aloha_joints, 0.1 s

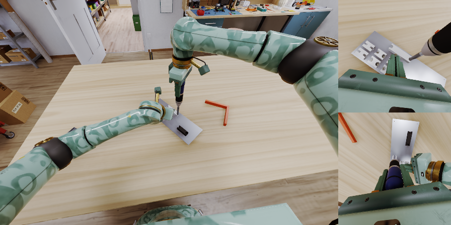R joints 104 23 -91 82 128 -110 38, 563 -100 179, 1 0 -100, -83 55 -1, 33. L joints 63 15 -75 96 42 -78 -107, 571 -43 52, 62 -33 -71, -47 -88 0, 2. Torso joints 251. Base. Camera 179 -9 519, 62 -8 -78, -12 -99 0
[1.103, 0.263, -1.304, 1.681, 0.730, -1.360, -1.863, 0.02, 1.822, 0.393, -1.586, 1.434, 2.236, -1.921, 0.672, 0.30, 0.251, 0.000, 0.000, 0.000]

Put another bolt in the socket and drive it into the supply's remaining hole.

[1.098, 0.263, -1.309, 1.671, 0.719, -1.345, -1.867, 0.00, 1.825, 0.394, -1.586, 1.436, 2.237, -1.922, 0.674, 0.21, 0.251, 0.000, 0.000, 0.000]
